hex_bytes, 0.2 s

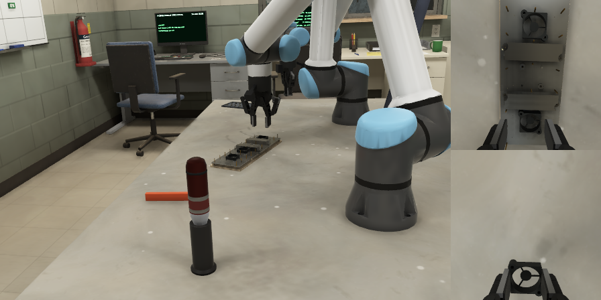R 269 382 2033, 0 100 0, 24 0 -97, 32. L 100 369 1448, 0 100 1, -89 0 46, 41. Camera 463, -2 31 95, 100 5 0

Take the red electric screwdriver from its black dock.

70C9A27BC7FE7FB9D2A5B9D977A7717FE8077D0854
